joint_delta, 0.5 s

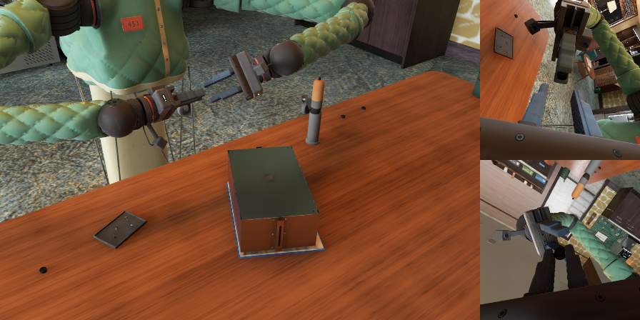R joints 64 62 -75 128 -16 26 46, 593 -65 302, 0 100 1, -72 1 -70, 16. L joints 81 48 -85 119 143 -46 -17, 589 -23 299, -35 -87 -35, -71 0 71, 32. Torso joints 637. Camera 1476 -539 791, -68 46 -57, 56 83 0

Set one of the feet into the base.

R500499500500500499500497 L509480491493497515509495
